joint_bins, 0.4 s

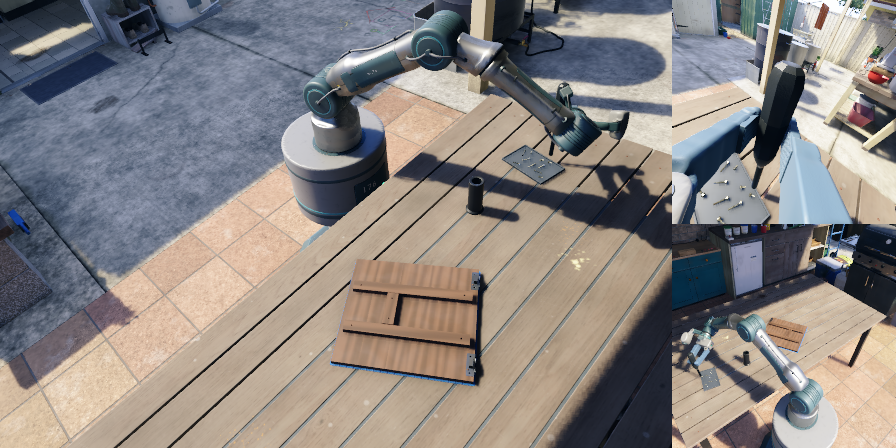R joints -12 53 70 62 93 53, 585 344 933, -48 80 -36, 86 52 0, 29. Torso joints 58. Base. Camera 1053 -800 1770, -57 40 -72, 69 71 -15

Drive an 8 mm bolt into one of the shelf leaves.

129 130 126 127 129 127 0 128 128 128 128
